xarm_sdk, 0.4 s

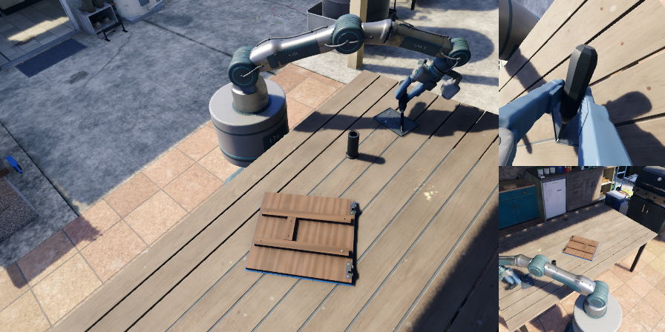R 533 370 811, -48 -28 -83, 58 61 -54, 29. Base. Camera 1053 -800 1770, -57 40 -72, 69 71 -15
arm.set_servo_cartesian([533.0, 370.3, 810.7, -147.0, -7.8, 131.6])
arm.set_gripper_position(272)
base.move(0.0, 0.0, 0.0)

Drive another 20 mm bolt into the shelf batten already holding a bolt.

arm.set_servo_cartesian([536.3, 369.1, 813.7, -161.5, -5.5, 127.3])
arm.set_gripper_position(0)
